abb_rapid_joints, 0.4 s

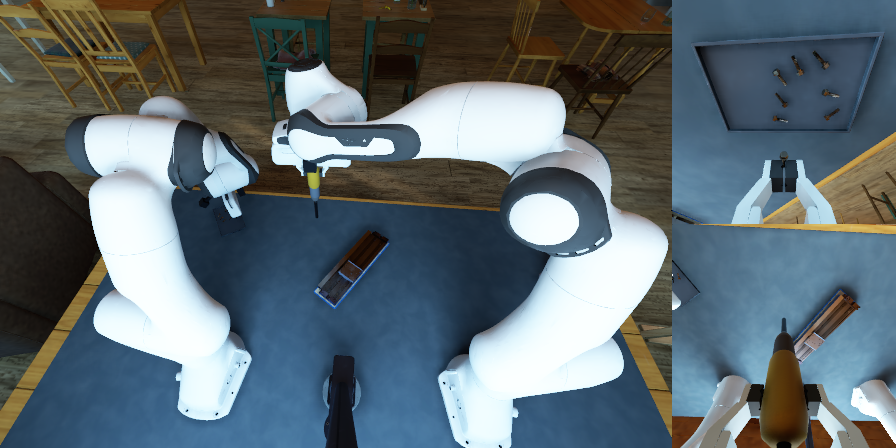R joints 10 21 45 95 -15 71 56, 481 122 354, -1 0 -100, 4 -100 0, 34. L joints 5 26 -14 130 27 29 -92, 575 451 62, 0 -11 -99, 87 49 -6, 2. Camera -87 7 904, 58 5 -81, 9 -100 0
T_ROB_R: MoveAbsJ [10.1,20.6,45.1,94.5,-14.8,71.2,56.0], vmax, fine, tool0;
T_ROB_R: g_MoveTo 34.5;
T_ROB_L: MoveAbsJ [5.1,25.8,-14.3,129.9,26.6,28.7,-92.2], vmax, fine, tool0;
T_ROB_L: g_MoveTo 1.9;

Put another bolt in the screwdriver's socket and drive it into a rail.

T_ROB_R: MoveAbsJ [10.1,20.6,45.1,94.5,-14.8,71.3,56.0], vmax, fine, tool0;
T_ROB_R: g_MoveTo 0.0;
T_ROB_L: MoveAbsJ [2.6,22.2,-10.5,131.7,41.7,36.7,-77.3], vmax, fine, tool0;
T_ROB_L: g_MoveTo 0.0;
